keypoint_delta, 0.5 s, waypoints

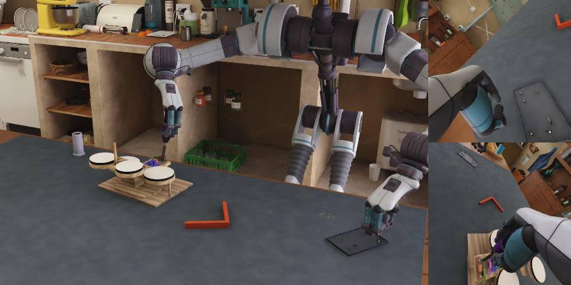R -157 594 1630, -19 98 1, 31 7 -95, 24, tips 22 37 153, 33 80 154, 9 83 153. L 444 716 1159, 0 100 0, 78 0 63, 0, tips 24 -44 134, 27 -72 136, 9 -54 93. Base. Camera 1547, 0 37 93, 100 0 0

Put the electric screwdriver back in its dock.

R509501500495500486486498513t500526491i499492498m499483493 L500500500t500500500i500500500m500500500 B500500500
